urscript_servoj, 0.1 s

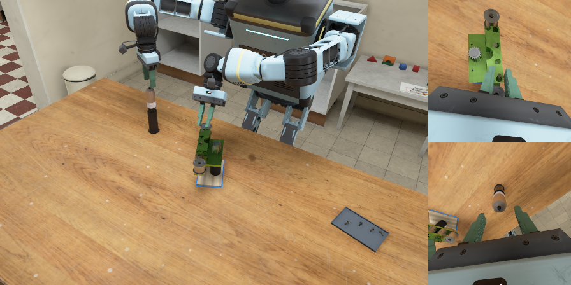R joints 135 65 -108 114 -81 88 -103, 443 -338 238, 0 -1 -100, -49 -87 1, 59. L joints 118 -2 -105 98 -123 91 117, 497 -55 177, 60 14 -79, 22 -97 0, 20. Torso joints 430. Base. Camera 1325 487 861, -68 -41 -61, -53 85 3
servoj([2.3602, 1.1388, -1.8865, 1.9884, -1.4224, 1.5324, -1.8049]) # right
rq_move(117) # right
servoj([2.0651, -0.0270, -1.8269, 1.7152, -2.1453, 1.5835, 2.0360]) # left
rq_move(208) # left
set_torso([0.430])
set_base([0.000, 0.000, 0.0000])

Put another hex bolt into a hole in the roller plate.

servoj([2.3627, 1.1393, -1.8850, 1.9890, -1.4208, 1.5348, -1.8045]) # right
servoj([2.0504, -0.0366, -1.7611, 1.5993, -1.9943, 1.5951, 1.9632]) # left
